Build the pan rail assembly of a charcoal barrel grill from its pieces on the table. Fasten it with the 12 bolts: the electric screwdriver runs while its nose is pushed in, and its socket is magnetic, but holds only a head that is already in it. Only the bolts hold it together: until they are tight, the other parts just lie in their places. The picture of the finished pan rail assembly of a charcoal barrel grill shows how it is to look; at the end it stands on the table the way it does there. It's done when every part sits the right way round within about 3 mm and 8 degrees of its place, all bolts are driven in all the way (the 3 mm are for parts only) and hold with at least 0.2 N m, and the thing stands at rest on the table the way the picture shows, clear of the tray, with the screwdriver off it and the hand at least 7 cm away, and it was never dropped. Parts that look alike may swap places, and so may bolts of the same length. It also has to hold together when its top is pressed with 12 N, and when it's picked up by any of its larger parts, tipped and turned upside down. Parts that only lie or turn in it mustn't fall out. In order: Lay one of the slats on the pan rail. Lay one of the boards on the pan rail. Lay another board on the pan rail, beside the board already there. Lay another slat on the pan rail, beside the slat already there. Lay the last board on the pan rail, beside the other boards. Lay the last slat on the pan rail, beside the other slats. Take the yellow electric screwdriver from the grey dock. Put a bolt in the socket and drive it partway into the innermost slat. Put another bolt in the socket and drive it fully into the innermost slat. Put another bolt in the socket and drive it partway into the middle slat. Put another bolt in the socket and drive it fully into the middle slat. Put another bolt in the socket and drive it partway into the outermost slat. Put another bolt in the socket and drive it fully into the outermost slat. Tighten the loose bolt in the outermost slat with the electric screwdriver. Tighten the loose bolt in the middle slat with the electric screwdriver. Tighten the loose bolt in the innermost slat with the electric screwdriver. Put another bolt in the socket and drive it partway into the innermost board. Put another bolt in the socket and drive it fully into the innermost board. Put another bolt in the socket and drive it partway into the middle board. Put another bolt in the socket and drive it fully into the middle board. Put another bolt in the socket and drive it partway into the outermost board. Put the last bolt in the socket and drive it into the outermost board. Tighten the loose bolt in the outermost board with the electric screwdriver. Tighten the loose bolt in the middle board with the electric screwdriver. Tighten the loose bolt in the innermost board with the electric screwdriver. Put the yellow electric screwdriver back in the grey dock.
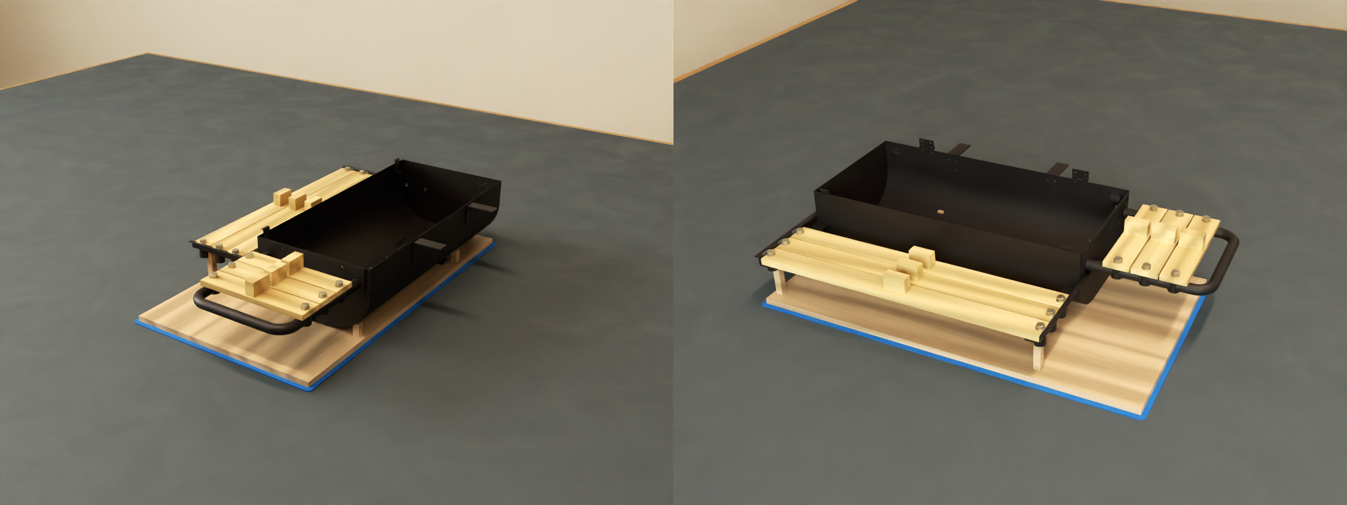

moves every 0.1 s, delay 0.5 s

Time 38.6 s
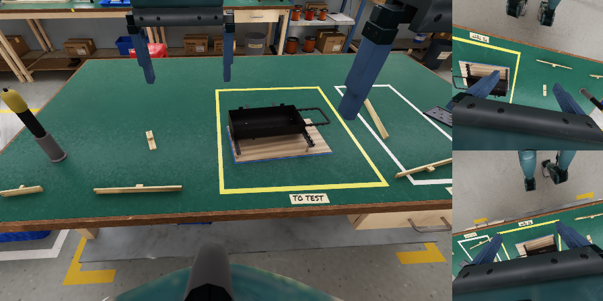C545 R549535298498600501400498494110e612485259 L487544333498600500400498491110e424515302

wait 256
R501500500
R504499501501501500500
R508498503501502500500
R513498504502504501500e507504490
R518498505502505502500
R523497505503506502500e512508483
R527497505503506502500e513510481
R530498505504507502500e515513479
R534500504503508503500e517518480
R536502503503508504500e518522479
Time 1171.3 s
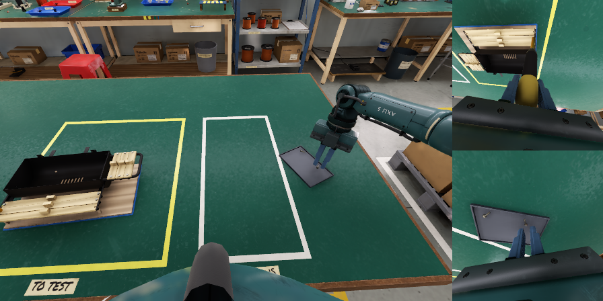C545 R573628363484596478581500442012e602558304 L364582319503589545400499508034e369537221

R500503501
R500503501
R500503500
R500503500
R500503500
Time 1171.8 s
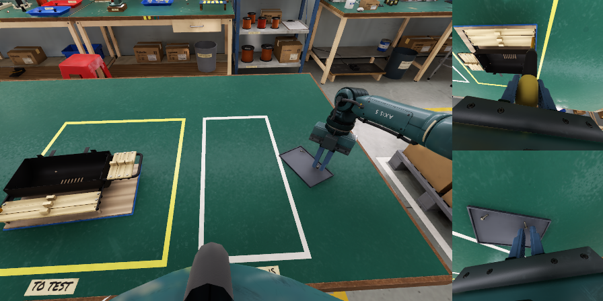C545 R573631363484596478581500442012e601559304 L364582319503590545400499508035e369538221

hold
R499502500
hold
R500500500
hold
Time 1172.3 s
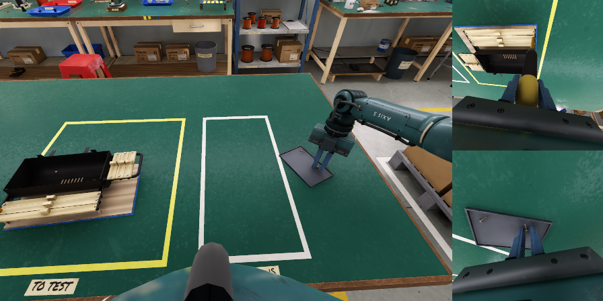C545 R573632363484596478581500442012e601559304 L364582319503589545400499508035e369538221

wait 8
R499500500500500500488
hold
hold
hold
hold
hold
hold
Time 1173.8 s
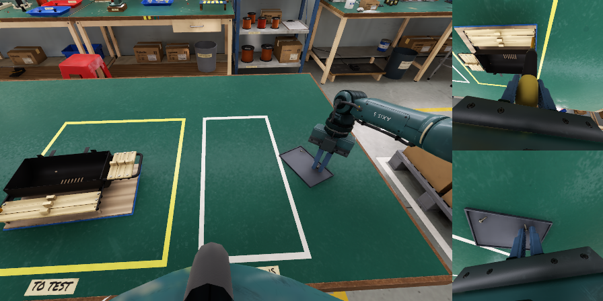C545 R573632363484596478581500442007e601560304 L364582319503589545400499508035e369538221

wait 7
R499495500
R498492499
R493493497
R489497496
R490502497
R495505498
R498507499
R499506500
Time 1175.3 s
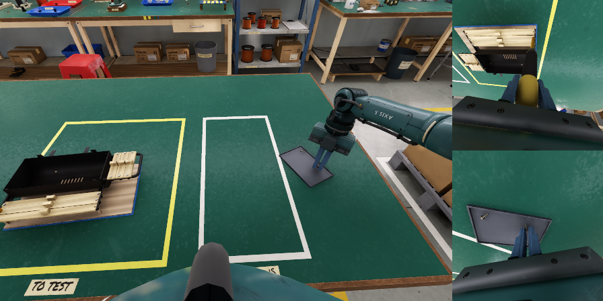C545 R573630363484596478581500442006e601559304 L364582319503589545400499508035e369538221

R499504500
hold
hold
hold
hold
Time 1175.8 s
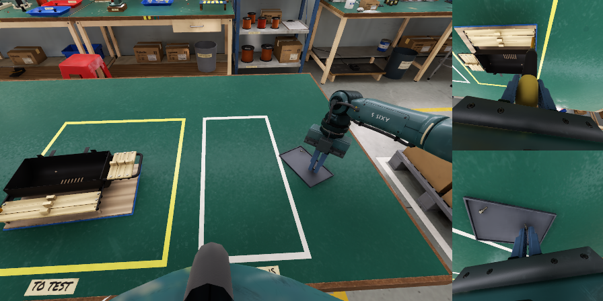C545 R569632361484596478581500442006e601559303 L364582319503589545400499508035e369538221

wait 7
R500501500500500499514
R500501500500500499506
hold
hold
R499497500500499501500
R499490500500497501500
R499486501502491501500
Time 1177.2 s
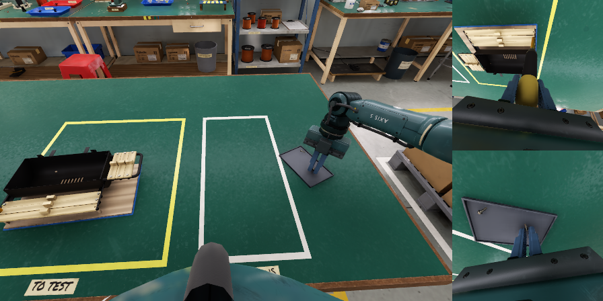C545 R569632361485596478581500442011e601560303 L364582319503589545400499508035e369538221

R500491502505479503500
R501497502507469504500
R501499502507464505500
R501499502507462504500
R500499502508461504500
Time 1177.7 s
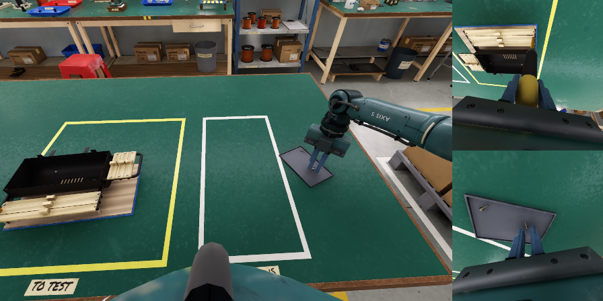C545 R569630361485596478583500445012e602559303 L364582319503590544400499508035e369537221

R501500502508461504500
R501500502507461504500
R501500502506461503500
R501500502506461503500
R501500502506461503500 L500504500
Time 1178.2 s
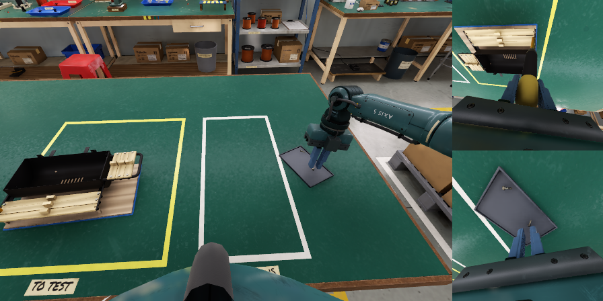C545 R569628362489598482599511501012e603558303 L364582319503589545400499508035e369538221

R501500503506461502500
R501500502506460501500
R501499502505460501500 L500504501
R501499502505461501500
R501500503504461500500
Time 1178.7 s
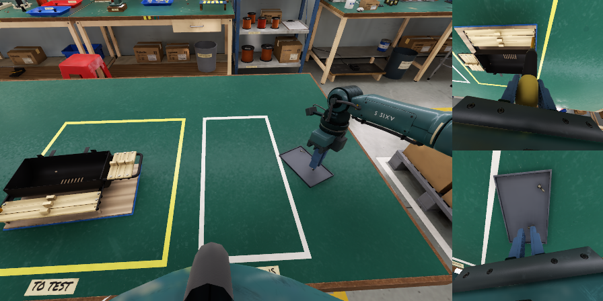C545 R569628363493599488574513566012e605557302 L364582319503589545400499508035e369538221

R501500502504460499500
R500500502504460499500
R501499502503460499497
R502499503503461499500
R501499503503462498500e502494500
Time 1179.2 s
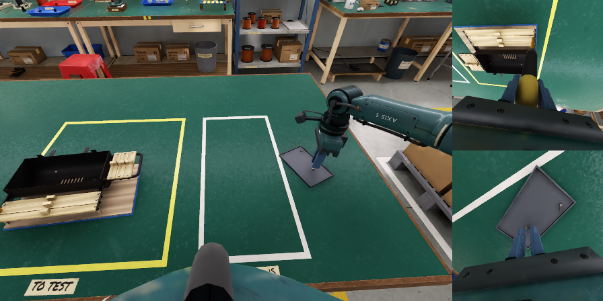C545 R569627363497600495512505599012e606557301 L364582319503589545400499508035e369537221

R500499502503464498500
R500501502502470498500
R500505501501481499500
R500507500500490499500
R500504500
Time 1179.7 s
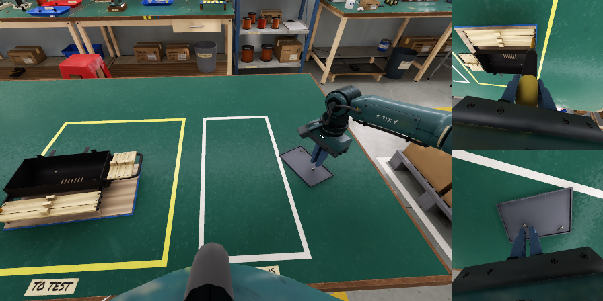C545 R570627364500600501444499583008e607556301 L364582319503589545400499508035e369537221

hold
hold
hold
hold
hold
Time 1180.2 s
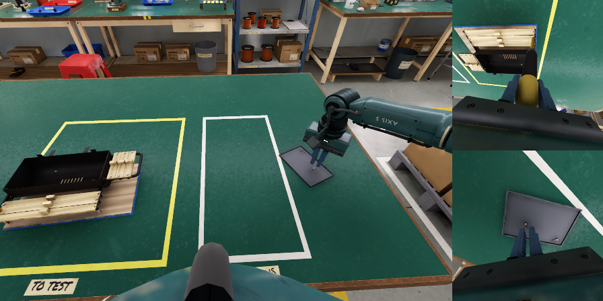C545 R570628364501600504417499556008e607555301 L364582319503589545400499508035e369537221

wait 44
R500502500
R500504500500501500500
R500505500
R500505500500501500500
R501505500
R501504501
R500504501
R500503500
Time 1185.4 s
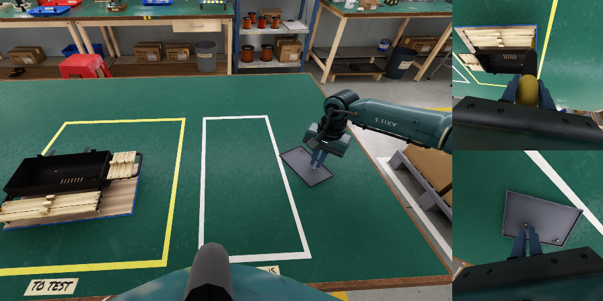C545 R570629364501600504418499557008e607555301 L364582319503589545400499508035e369537221

R500503499
R500503500
R500504500
R499503500
R500500500
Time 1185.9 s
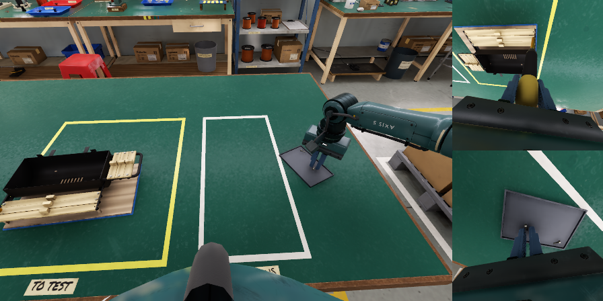C545 R571632364501600504418499557008e606556301 L364582319503589545400499508035e369537221

hold
hold
hold
hold
hold
hold
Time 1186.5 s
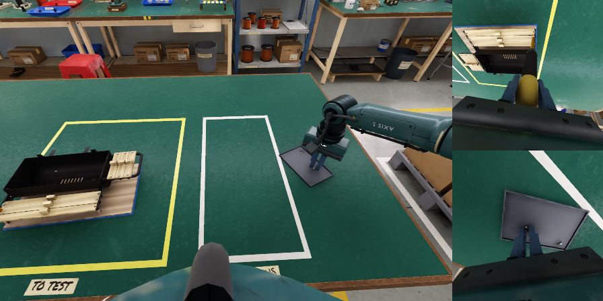C545 R571632364501600504418499557008e606556301 L364582319503589545400499508035e369538221

hold
hold
R499500500500500500492
hold
hold
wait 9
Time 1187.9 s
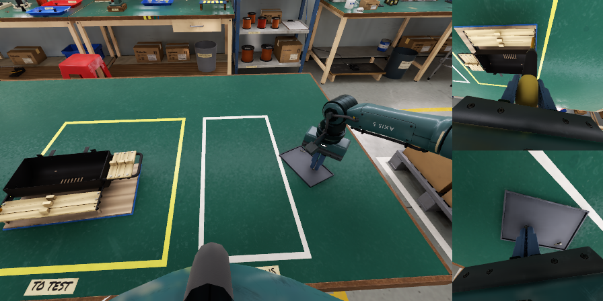C545 R571632363501600504418499557002e607556301 L364582319503589545400499508035e369537221

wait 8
R500498501 L500498501
R500495501 L499489501
R500490500 L499479500
R500484499500501501500 L499466500
R497484496499503504500 L506465500
R490487491498505509500 L515470500
R484492487497507514500 L529481501
R480496484497509518500 L543491502
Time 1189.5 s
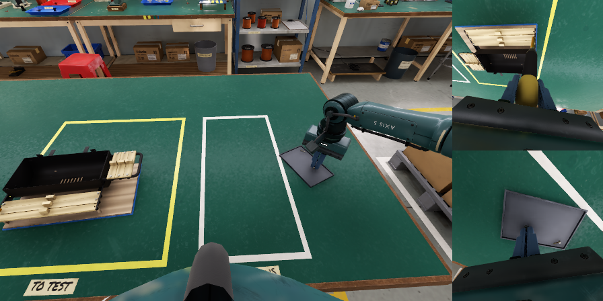C545 R571631363501600504418499557002e607556300 L364580319503590544400500508035e370537221

R478499483496510520500 L552499503
R478498484496510520500 L555501502
R478497484495510520500 L555499500
R478498484494510519500 L555498500
R479498484494510519500 L554498499
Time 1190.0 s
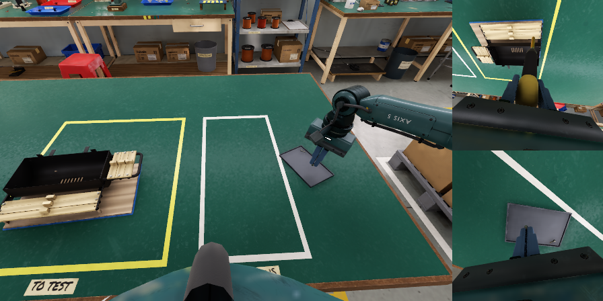C545 R566624360487599501424489564002e611554298 L372566319503589545400499508035e369538224

R479497483494509520500 L554499500
R479496482493509520500 L554499500
R478496482492508519500 L556499500e506502542
R479496483491508519500 L556498501
R479496483491507520500 L555498501e514500550
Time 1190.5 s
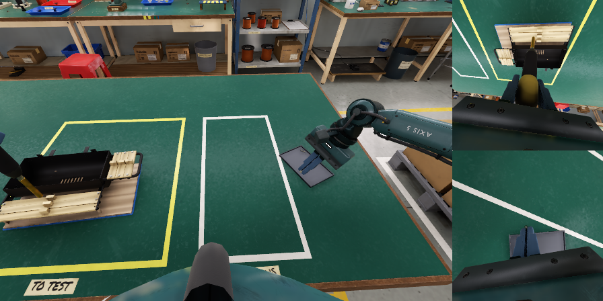C545 R555623351454589498444473578002e617558290 L400566321503589545400499508035e369539230

R480497483490506520500 L554499502
R481496483490506519500 L553499503e524498552
R480496483489505519500e501517491 L554500503
R480495483489505519500 L555499503500500499500e534495552
R480496482488503519500 L555499503
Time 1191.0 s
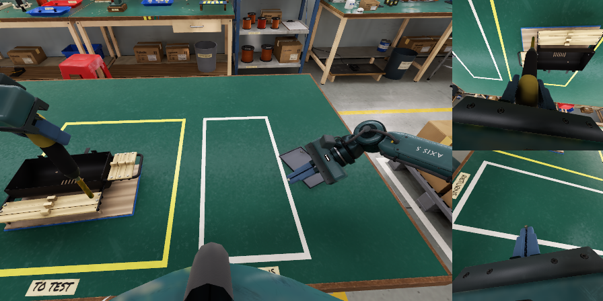C545 R544622342426567496468470590002e621564283 L429567321503590544400499508035e371542250

R482493483489503519500 L554496503
R482495483489502518500 L554499501
R483496484489502518500 L554501501e547490535
R485495485490502516500 L554500501e546480528
R486496487492502513500e496513495 L554500501
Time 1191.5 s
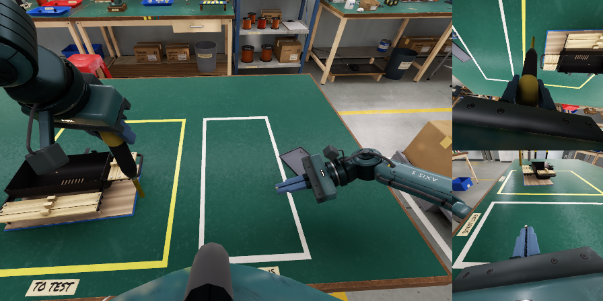C546 R535619333407537494486481597002e621571278 L457567323503590544400499508035e384542278

R486496490494501510500 L554499500
R487498494496500507500 L554500500e552491518
R488499497498500503500 L552500500
R487499498499500501500 L548499500
R488501499 L535504499
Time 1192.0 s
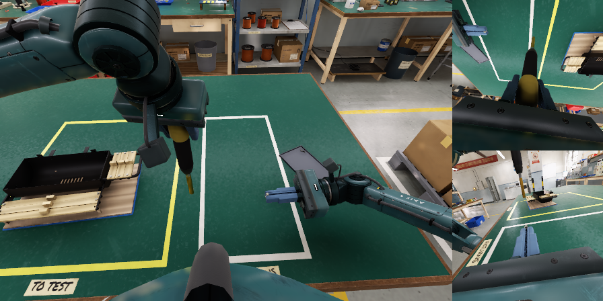C545 R526616325400506494494497600002e618580273 L485566325503590544400499508035e408535299

R491501500 L518510500
R495500500 L505511500
L500506500
hold
hold
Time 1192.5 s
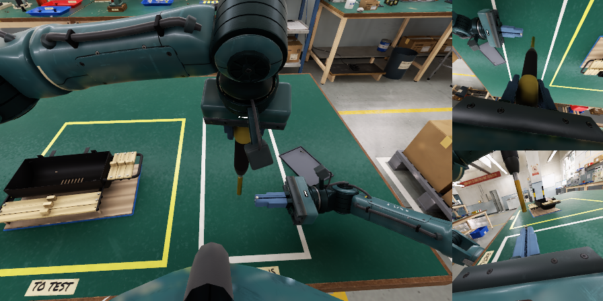C545 R520615323400498494494502600002e615585273 L512567325503590544400499508035e434531308

hold
hold
hold
hold
hold
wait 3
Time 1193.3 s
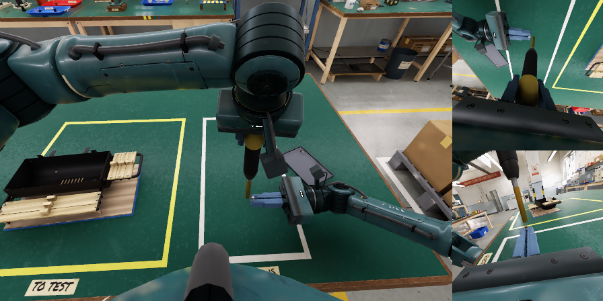C545 R518616323400498494494502600002e614585274 L514571325503590544400500508035e438533309

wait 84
R499500500
R497500499
R495500499
R494500499
R494500500
R495499500
R497498499
R499497499
R500497500
R499497500
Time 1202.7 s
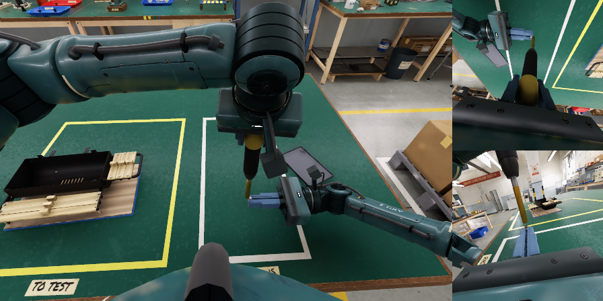C545 R516616323400498494494502600002e614586274 L514571325503590544400500508035e438533309

R499497500
R500496500
R500500500
hold
hold
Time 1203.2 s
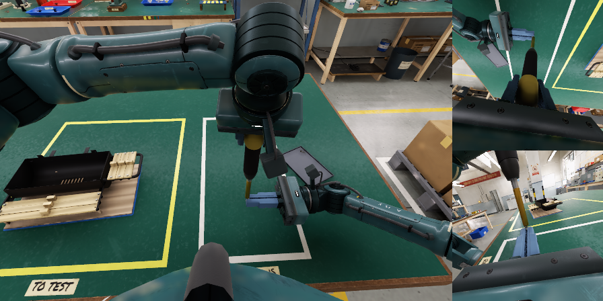C545 R515615323400498494494502600002e613586274 L514571325503590544400500508035e438533309

hold
hold
hold
hold
hold
